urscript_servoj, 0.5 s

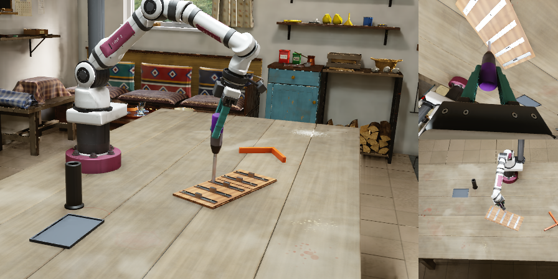R joints 10 42 73 -29 102 113, 407 -61 931, -31 9 -95, 38 -90 -21, 33. Camera 752 -1339 1242, -26 93 -25, 96 28 4
servoj([0.1696, 0.7391, 1.2654, -0.5135, 1.7723, 1.9807])
rq_move(148)

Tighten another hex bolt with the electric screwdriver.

servoj([0.2941, 0.9508, 0.9359, -0.6037, 2.1323, 1.6446])
rq_move(179)
